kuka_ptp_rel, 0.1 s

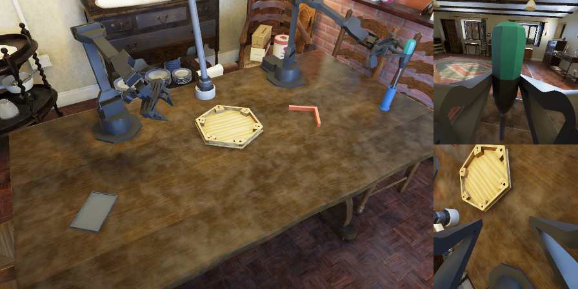R joints 12 -17 120 33 74 -41, 310 -307 950, -3 53 -85, 69 -60 -40, 66. L joints -31 -2 117 132 32 43, 536 661 1053, 99 13 -4, 13 -99 1, 34. Camera 1238 -594 1619, -66 35 -66, 47 88 0

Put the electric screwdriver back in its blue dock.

R: GRIP(65.6)
L: PTP_REL {A1 -1.46, A2 -0.03, A3 0.12, A4 0.44, A5 -0.39, A6 -0.69}
L: GRIP(23.5)
